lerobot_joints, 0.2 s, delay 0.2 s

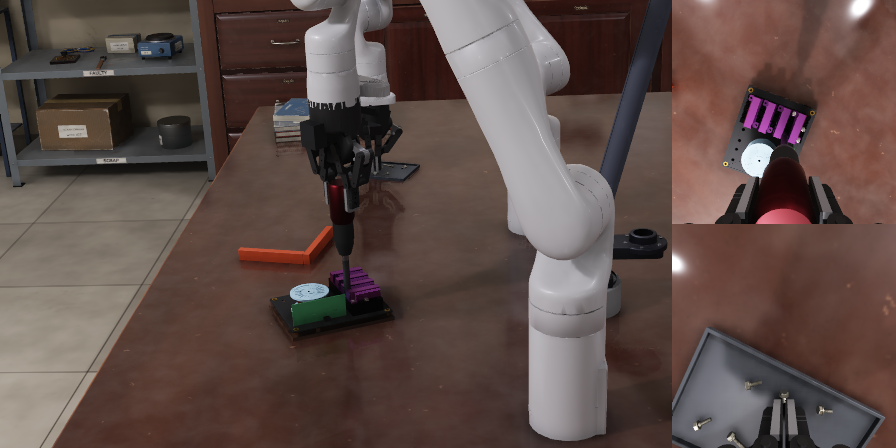R joints -39 41 10 107 -12 33 156, 370 -650 788, 0 0 -100, 99 16 0, 2. L joints 22 26 -33 98 15 60 -104, 362 23 964, -1 -1 -100, -71 70 -1, 38. Camera 175 1571 1524, 12 -92 -36, -99 -10 -7
{"right_j1.pos": -39.3, "right_j2.pos": 41.4, "right_j3.pos": 10.1, "right_j4.pos": 106.7, "right_j5.pos": -12.3, "right_j6.pos": 32.8, "right_j7.pos": 156.2, "right_grip.pos": 2, "left_j1.pos": 21.8, "left_j2.pos": 26.0, "left_j3.pos": -32.8, "left_j4.pos": 97.9, "left_j5.pos": 15.1, "left_j6.pos": 60.2, "left_j7.pos": -104.5, "left_grip.pos": 44}

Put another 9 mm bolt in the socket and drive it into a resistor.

{"right_j1.pos": -39.0, "right_j2.pos": 40.4, "right_j3.pos": 10.3, "right_j4.pos": 106.6, "right_j5.pos": -11.9, "right_j6.pos": 33.9, "right_j7.pos": 155.8, "right_grip.pos": 0, "left_j1.pos": 21.6, "left_j2.pos": 26.6, "left_j3.pos": -32.7, "left_j4.pos": 99.1, "left_j5.pos": 15.2, "left_j6.pos": 58.5, "left_j7.pos": -104.4, "left_grip.pos": 32}
